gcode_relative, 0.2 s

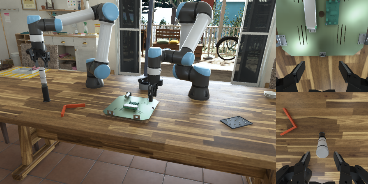R 440 -592 1017, -1 0 -100, 0 -100 0, 62. L 394 139 856, 1 0 -100, -100 7 -1, 85. Camera 1522 347 1338, -90 -24 -37, -26 96 1

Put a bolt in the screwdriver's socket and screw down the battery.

T1 G91 G1 X1.5 Y-1.7 Z-18.0
T2 G91 G1 X1.2 Y40.7 Z0.3 A-0.1 B-0.1 C-4.6 S85.4
